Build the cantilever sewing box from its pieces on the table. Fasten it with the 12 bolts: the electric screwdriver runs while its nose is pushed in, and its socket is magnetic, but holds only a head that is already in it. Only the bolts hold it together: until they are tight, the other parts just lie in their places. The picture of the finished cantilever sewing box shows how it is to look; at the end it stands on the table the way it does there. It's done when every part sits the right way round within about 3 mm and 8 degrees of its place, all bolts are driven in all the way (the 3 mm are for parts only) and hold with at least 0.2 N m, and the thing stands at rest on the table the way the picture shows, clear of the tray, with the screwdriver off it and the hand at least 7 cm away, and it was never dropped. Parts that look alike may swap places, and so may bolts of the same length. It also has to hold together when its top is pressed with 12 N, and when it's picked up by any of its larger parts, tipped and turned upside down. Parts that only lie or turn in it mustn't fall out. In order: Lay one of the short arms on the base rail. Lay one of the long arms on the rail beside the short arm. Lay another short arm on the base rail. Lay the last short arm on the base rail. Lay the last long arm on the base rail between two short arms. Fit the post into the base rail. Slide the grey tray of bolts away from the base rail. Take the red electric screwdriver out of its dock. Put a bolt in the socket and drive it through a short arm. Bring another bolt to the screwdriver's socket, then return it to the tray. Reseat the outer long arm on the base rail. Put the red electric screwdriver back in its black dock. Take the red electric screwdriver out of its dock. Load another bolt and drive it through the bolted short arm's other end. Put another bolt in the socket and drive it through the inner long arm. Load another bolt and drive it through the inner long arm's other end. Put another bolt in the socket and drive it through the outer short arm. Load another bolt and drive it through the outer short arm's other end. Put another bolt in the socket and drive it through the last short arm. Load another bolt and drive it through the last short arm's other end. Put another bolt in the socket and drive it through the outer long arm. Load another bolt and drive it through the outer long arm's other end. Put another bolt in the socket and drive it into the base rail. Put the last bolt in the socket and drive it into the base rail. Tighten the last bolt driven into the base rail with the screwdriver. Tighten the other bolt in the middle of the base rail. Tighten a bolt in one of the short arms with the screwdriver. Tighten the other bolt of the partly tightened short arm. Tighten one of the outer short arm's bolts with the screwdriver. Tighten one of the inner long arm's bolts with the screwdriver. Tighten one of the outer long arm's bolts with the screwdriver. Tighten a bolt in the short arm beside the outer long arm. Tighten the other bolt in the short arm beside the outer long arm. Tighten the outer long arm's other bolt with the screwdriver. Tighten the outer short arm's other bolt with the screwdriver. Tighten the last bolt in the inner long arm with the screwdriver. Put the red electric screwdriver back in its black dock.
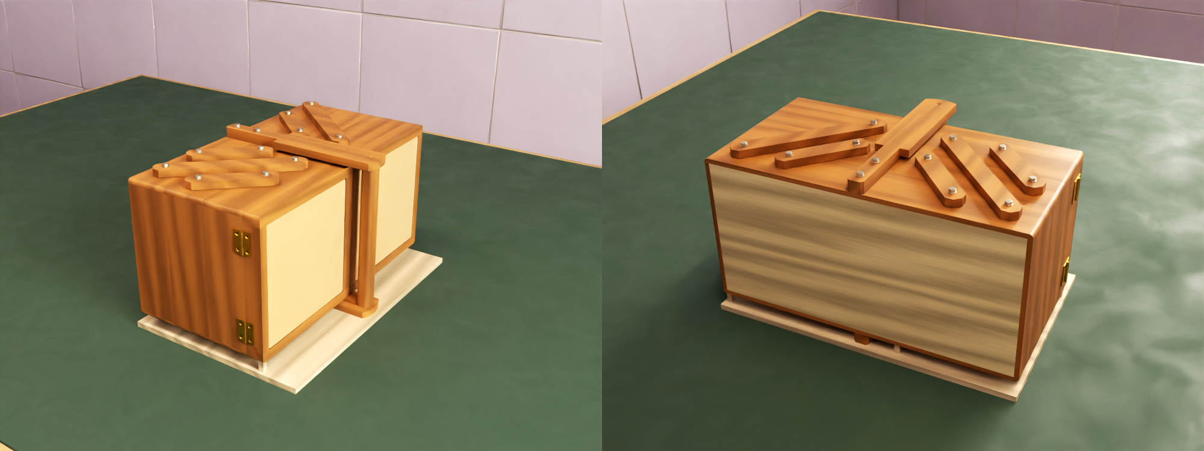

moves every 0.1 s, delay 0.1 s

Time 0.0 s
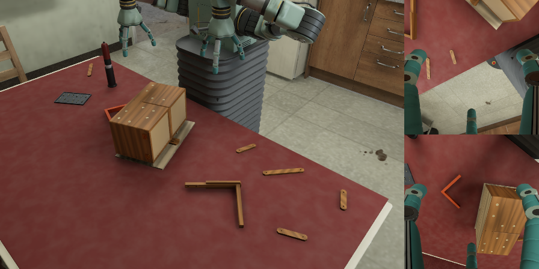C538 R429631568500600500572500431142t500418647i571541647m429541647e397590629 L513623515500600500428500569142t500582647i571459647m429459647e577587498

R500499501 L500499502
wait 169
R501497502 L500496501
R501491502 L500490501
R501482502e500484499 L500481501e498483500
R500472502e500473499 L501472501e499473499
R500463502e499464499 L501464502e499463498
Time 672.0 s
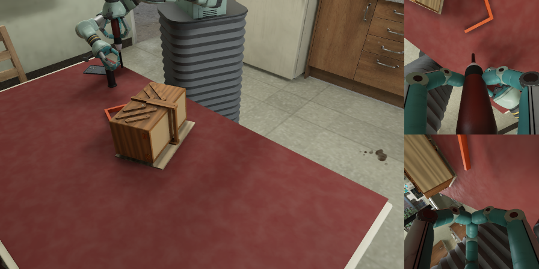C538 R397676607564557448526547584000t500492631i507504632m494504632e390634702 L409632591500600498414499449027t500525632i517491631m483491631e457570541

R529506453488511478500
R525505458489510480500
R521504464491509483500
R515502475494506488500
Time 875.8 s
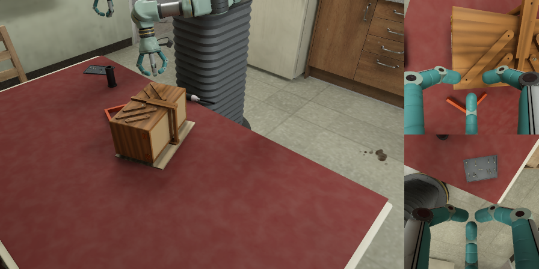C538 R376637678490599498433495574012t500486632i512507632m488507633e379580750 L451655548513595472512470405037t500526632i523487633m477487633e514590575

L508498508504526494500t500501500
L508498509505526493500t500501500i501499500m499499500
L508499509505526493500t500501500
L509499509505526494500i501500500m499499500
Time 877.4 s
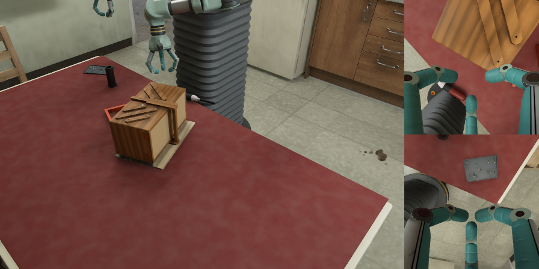C538 R376637678490599498433495574012t500486632i512507632m488507633e379580750 L459656558508597476418493443046t500531632i527484633m473484633e523584572

L508502510504526495500t500501501
L508502510504526495500t500501501i501499501m499499501e505502499
L508503510504526495500m499499501
L508503510504526495500t500501501i502499501m498499501
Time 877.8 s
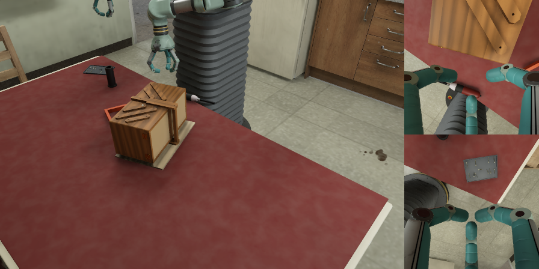C538 R376637678490599498433495574012t500486632i512507632m488507633e379580750 L461657561507597478406500467048t500532633i528484633m473484633e525583572

L508504511504527496500i501500501
L508504511504527496500t500502501i501500501m499500501
L509505511504527496500t500501501
L509505511504526496500i501499502m499499502
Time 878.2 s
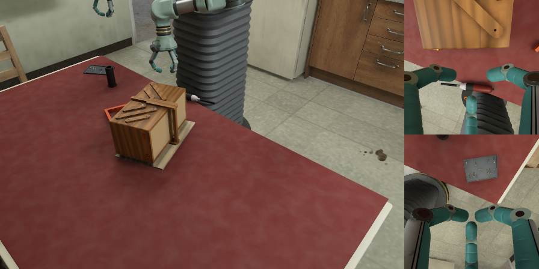C538 R376637678490599498433495574012t500486632i512507632m488507633e379581750 L463659565506598480400506497051t500534634i529483635m471483634e528584571

L510505511504526496500
L509505510504526496500t500501502
L509504510504527496500i501500501
L509504510504527496500t500501501i501500501m499500501
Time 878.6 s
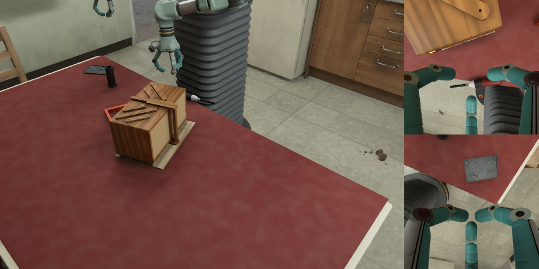C538 R376637678490599498433495574012t500486632i512507632m488507633e379581750 L465661567505598482403509521053t500534635i530482636m470482636e530583571

L509504511503527496500
L509504511503526497500t500502501i501499501m499500502
L508504511503526497500
L508504511504526497500t500501501i501499502m499499502
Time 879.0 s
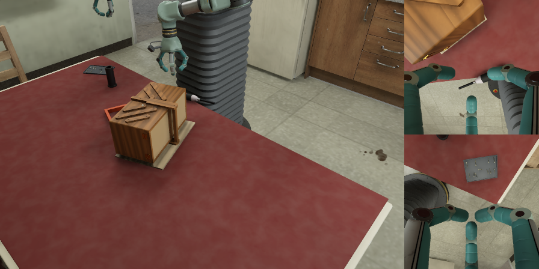C538 R376637678490599498433495574012t500486632i512507632m488507633e379581750 L468662571505599484414512550056t500536637i531482637m469482637e532583570

L509505511504527497500i501500501
L510506512504527497500i501500501
L510505511504527498500t500501501
L510505512503526498500
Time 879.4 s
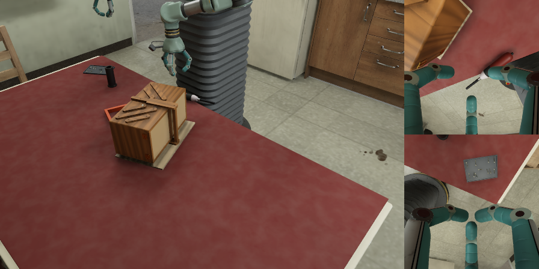C538 R376637678490599498433495574012t500486632i512507632m488507633e379581750 L470664574504599487429512570058t500536638i532481639m468481639e534583570

L510505512503526498500t500501501
L510505513503527498500t500501501i500500501
L509505512504527498500
L509505512504527498500
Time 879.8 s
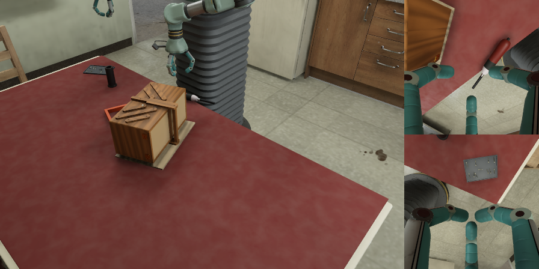C538 R376637678490599498433495574012t500486632i512507632m488507633e379581750 L472666577503599489451511587059t500537639i533481639m468481639e536583570

L509505512504527498500
L509505512503527498500
L509505512503527499500
L509505512503526499500
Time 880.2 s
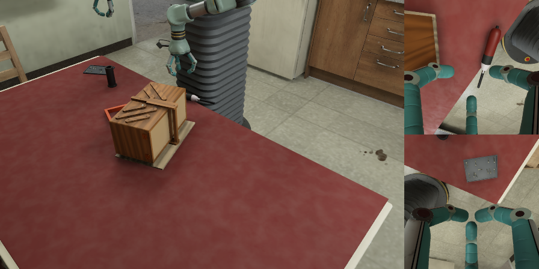C538 R376637678490599498433495574012t500486632i512507632m488507633e379581750 L475668581502600492478508597059t500538640i533481640m468481639e537583570

L509504512503526499500
L510504512504526499500
L510504512504527500500
L510504513504527500500
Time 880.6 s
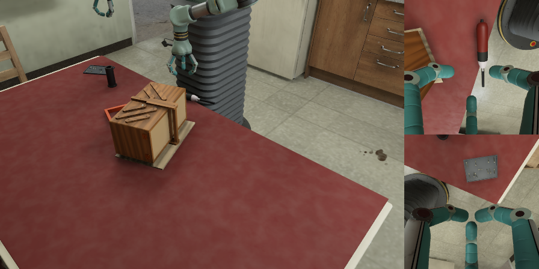C538 R376637678490599498433495574012t500486632i512507632m488507633e379581750 L477669584502600495505505600059t500538640i533481640m468481639e539582570

L510504512503526500500
L510504512503525500500
L509504510502520500500
L507503507502515500500
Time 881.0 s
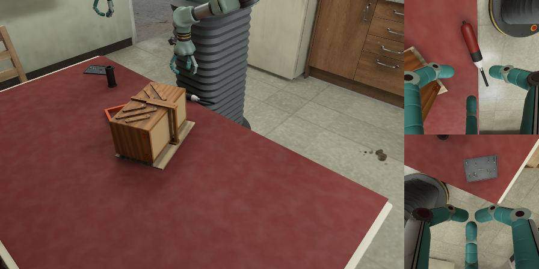C538 R376637678490599498433495574012t500486632i512507632m488507633e379581750 L480671588501600498532502595059t500538640i533481640m468481639e541583569

L504501505501509500500
L502500503501505500500
hold
L501499501
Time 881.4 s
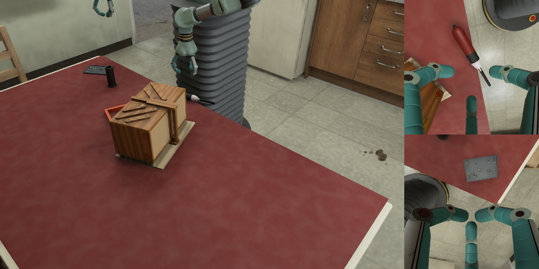C538 R376637678490599498433495574012t500486632i512507632m488507633e379581750 L481672589501600500544500590059t500538640i533481640m468481639e542583569

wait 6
Lm499500501
Lt500507504i506496504m494496505
Lt500522508i519489508m484491508
Lt500534508i528483508m470483508
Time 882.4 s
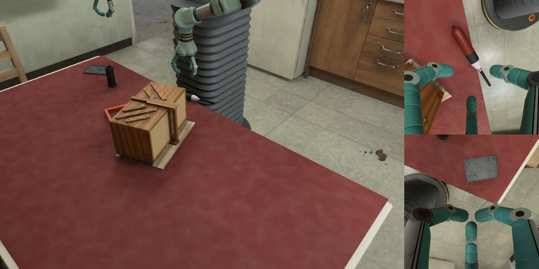C538 R376637678490599498433495574012t500486632i512507632m488507633e379581750 L481672589501600500544500590075t500546644i539477644m461477644e542583569

Lt500535503i527484504m470483504
Li521488499m479488499
Lt500511498m489494498
Lt500504499
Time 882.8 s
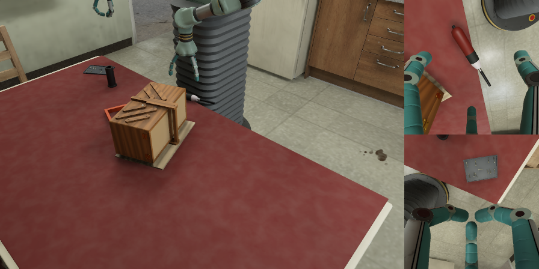C538 R376637678490599498433495574012t500486632i512507632m488507633e379581750 L481672589501600500544500590141t500580647i567461648m432461648e542583569

hold
hold
Lt500499500
Lt500499500
hold
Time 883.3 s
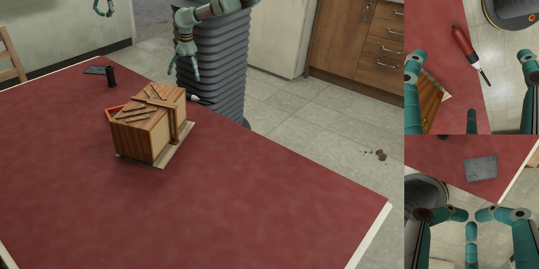C538 R376637678490599498433495574012t500486632i512507632m488507633e379581750 L481672589501600500544500590142t500582647i570460647m429459647e542583569

Lt500499500i499501500m502501500
L501499500t500495502i494504503m507504503
Lt500490503i488507504m513507504
Lt500487503i484509504m516509504
Li487507503m513507503
Lt500494501i491505501m509505501
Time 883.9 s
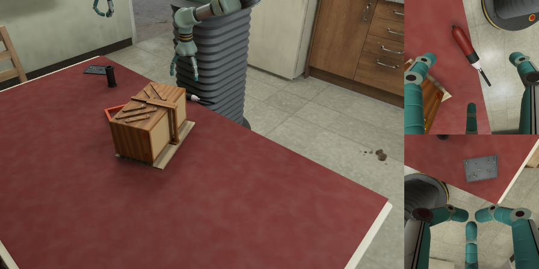C538 R376637678490599498433495574012t500486632i512507632m488507633e379581750 L481672589501600500544500590119t500570650i557467651m443467651e542583569

Lt500499499i498501499m502501499
Lt500497499i496502499m504502499
Lt500494499i495503499m505503499
Lt500492499i493504498m507504498
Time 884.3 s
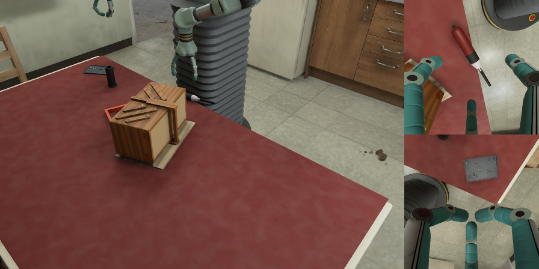C538 R376637678490599498433495574012t500486632i512507632m488507633e379581750 L481672589501600500544500590106t500566649i551471651m449470651e542583569

Lt500492499i493504498m507504498
Lt500508497i512493496m488493496
Lt500510498
Lt500510499
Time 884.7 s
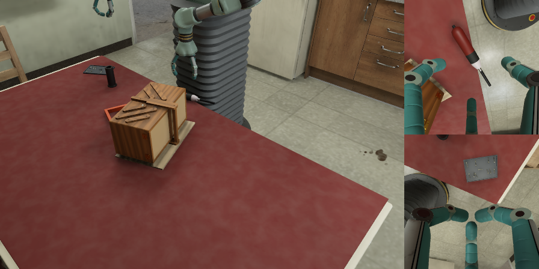C538 R376637678490599498433495574012t500486632i512507632m488507633e379581750 L481672589501600500544500590111t500566647i554469648m446469648e542583569

Lt500504500m494497499
Lt500502500
Li501499500
Lt500499499
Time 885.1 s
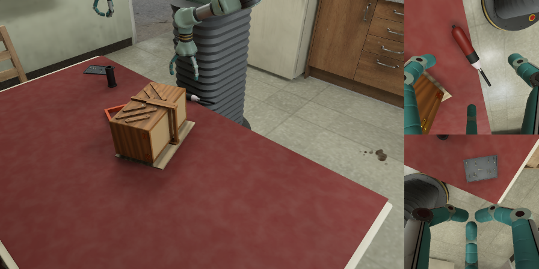C538 R376637678490599498433495574012t500486632i512507632m488507633e379581750 L481672589501600500544500590122t500570647i559466646m440466647e542583569

Lt500499500
hold
Lt500495500i495503500m507504500
Lt500490500m509505500
Li495503500m504502500
Lt500499500i495503500m504502500
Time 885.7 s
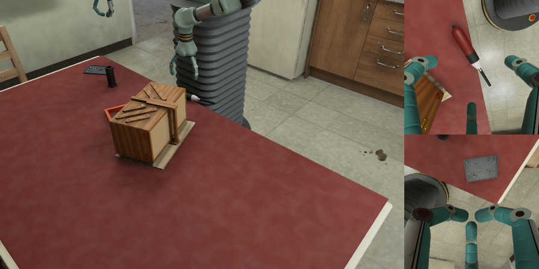C538 R376637678490599498433495574012t500486632i512507632m488507633e379581750 L481672589501600500544500590108t500561647i555468646m447470647e542583569

Lt500502500
Lt500501500
Lt500497500
Lt500498500i496502500m503502500
Lt500495500i491505500m508505500
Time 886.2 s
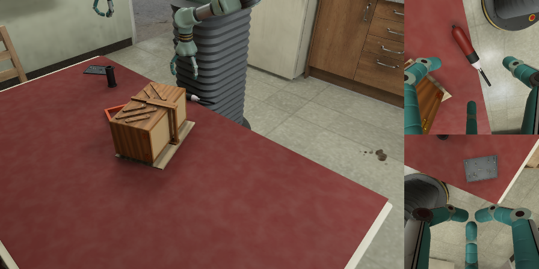C538 R376637678490599498433495574012t500486632i512507632m488507633e379581750 L481672589501600500544500590102t500560647i551470646m449471647e542583569

Lt500491500i486508500m514508500
Lt500491500i488507500
Lt500488499i486508498m514508498
Lt500488499i488507498m512507498
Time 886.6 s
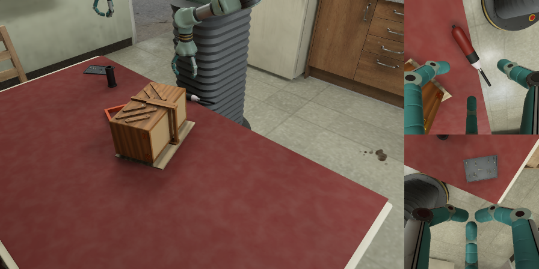C538 R376637678490599498433495574012t500486632i512507632m488507633e379581750 L481672589501600500544500590078t500552647i538478646m461478647e542583569

Lt500499500i506497501m494496500
hold
hold
hold
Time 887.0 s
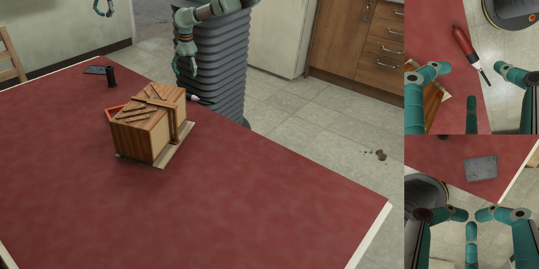C538 R376637678490599498433495574012t500486632i512507632m488507633e379581750 L481672589501600500544500590077t500548647i540477647m460477646e542583569

Lt500501500
Lt500498500i497502499m503502500
Lt500494500i492505499m508505500
Lt500490499i487507498m513508499
Lt500499500i501499500m500500501
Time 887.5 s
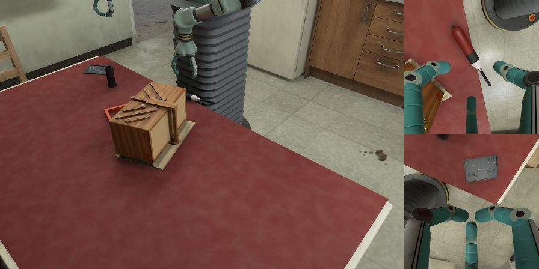C538 R376637678490599498433495574012t500486632i512507632m488507633e379581750 L481672589501600500544500590072t500545647i537479646m462478646e542583569

Lt500503500m496498500
Li507496501
Lm497498500
hold
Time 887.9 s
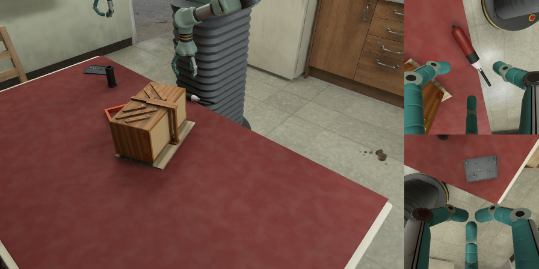C538 R376637678490599498433495574012t500486632i512507632m488507633e379581750 L481672589501600500544500590075t500546646i540477646m461477646e542583569

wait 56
L501500501
L499506500
L497514499
L494525498
L492534498500500501500
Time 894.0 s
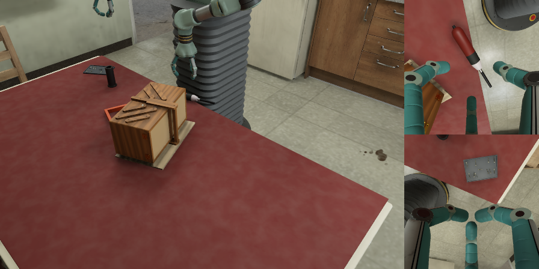C538 R376637678490599498433495574012t500486632i512507632m488507633e379581750 L481674589501600500544500590076t500546646i540477647m460477647e541584569

L491539497
L492541496
L494539497
L498537498
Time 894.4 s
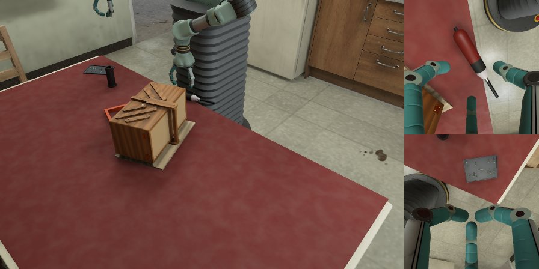C538 R376637678490599498433495574012t500486632i512507632m488507633e379581750 L478685588501600500544500590076t500546646i540477647m460477647e537591569

L500535500
L502533501
L502528501
L502523501
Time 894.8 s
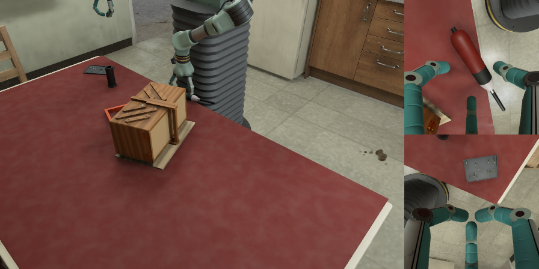C538 R376637678490599498433495574012t500486632i512507632m488507633e379581750 L478697588500600500544500590076t500546646i540477647m460477647e534600570

L501518500
L501516500
L500513500
L501511500
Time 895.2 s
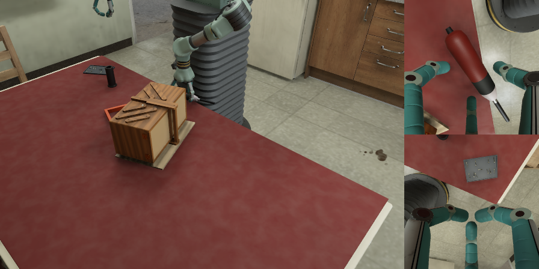C538 R376637678490599498433495574012t500486632i512507632m488507633e379581750 L478702588500600500544500590076t500546646i540477647m460477647e533603570

hold
hold
hold
hold
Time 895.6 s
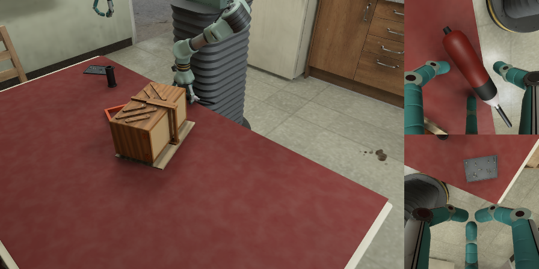C538 R376637678490599498433495574012t500486632i512507632m488507633e379581750 L478705588500600500544500590076t500546646i540477647m460477647e533605570

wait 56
Lt500498500i498501500m502501500
Lt500490499i487508498m513508498
Lt500479495i474515492m526515492
Lt500499500i500500501m499500500
Lt500502502i505497502m495497502
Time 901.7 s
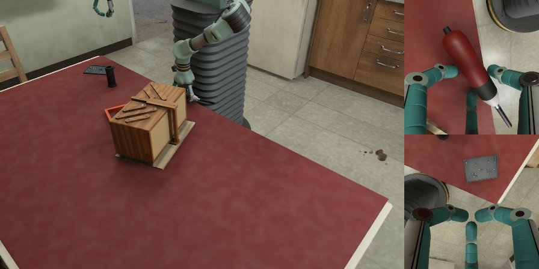C538 R376637678490599498433495574012t500486632i512507632m488507633e379581750 L478705588500600500544500590042t500533644i523486643m477486643e533605570

Lt500506503m489494504
Lt500497501i500501501m501500501
Lt500498499i496502499m504502499
Lt500489497i485509496m515509496
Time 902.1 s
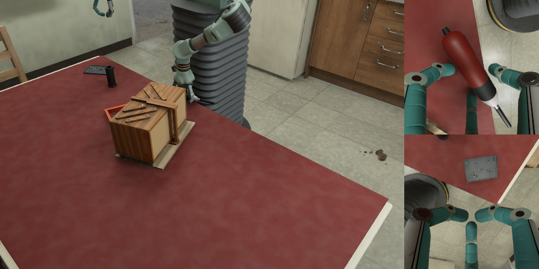C538 R376637678490599498433495574012t500486632i512507632m488507633e379581750 L478705588500600500544500590056t500536647i531482647m469482647e533605570

Lt500480493i474515489m525515489
Lt500478492i474515488m525515488
Lt500503502i509496503m491495503
Li511497505m489497505
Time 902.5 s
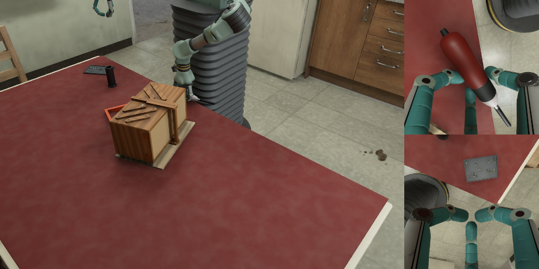C538 R376637678490599498433495574012t500486632i512507632m488507633e379581750 L478705588500600500544500590029t500531645i514488641m485489641e533605570

Lt500499502i515496506m485495506
Li508498502m494498502
Lt500497499i499501500m501501500
L501500500t500491496i486508495m514508495
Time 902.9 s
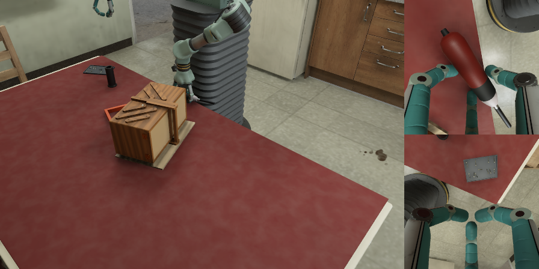C538 R376637678490599498433495574012t500486632i512507632m488507633e379581750 L478705588500600500544500590049t500532648i529484647m472484647e533605570

Lt500483493i475514489m524513489
L501500501t500477490i470517483m528516484
Lt500478491i480514488m518513489
Lt500480492i491512494m508512495
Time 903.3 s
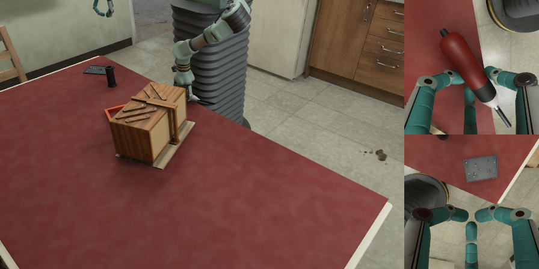C538 R376637678490599498433495574012t500486632i512507632m488507633e379581750 L478705588500600500544500590025t500530646i511489642m489489641e532605570

Lt500484494i502510500m499509500
Lt500481493i503511500m498510500
Lt500473488i492517493m509516493
Lt500469485i486521487m514520488
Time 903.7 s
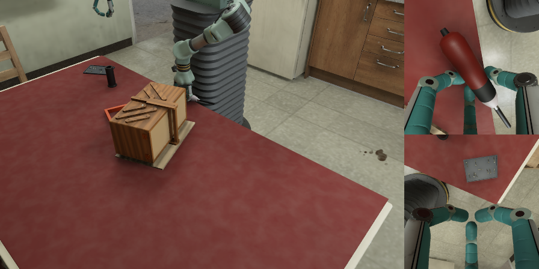C538 R376637678490599498433495574012t500486632i512507632m488507633e379581750 L478705588500600500544500590026t500530646i512489643m488489643e532605570

L500497500t500468484
Lt500472487i480516483m520516484
hold
L501497501
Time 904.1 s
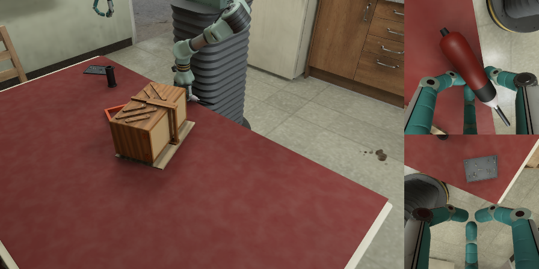C538 R376637678490599498433495574012t500486632i512507632m488507633e379581750 L477705588500600500545500590023t500530646i510489642m490489642e532605570

L501497501i484517487m515515488
Lt500471487i487516489m513515489
hold
Li487517488m513516488
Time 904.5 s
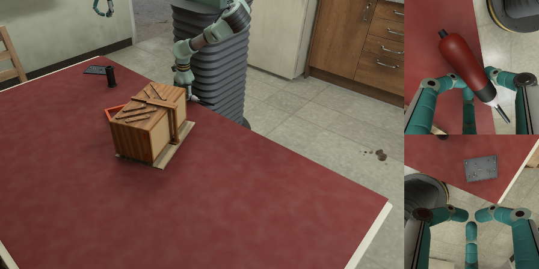C538 R376637678490599498433495574012t500486632i512507632m488507633e379581750 L477705588500600500544500590021t500530646i507489640m493489641e532605570

hold
Lm513517488
Li487518488
hold
hold
Li488518488
Lm512518488
Li488519488
hold
hold
hold
Lt500471486
hold
Li489519489m511518489
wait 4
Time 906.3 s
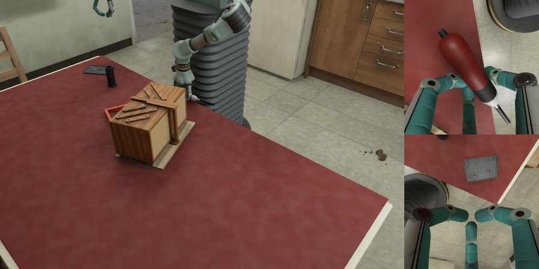C538 R376637678490599498433495574012t500486632i512507632m488507633e379581750 L477705588500600500544500590021t500530646i507489641m493489641e532605570

Li490519489
hold
Lm510518489
hold
Li490520489
hold
Li491520490
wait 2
Lm509518490
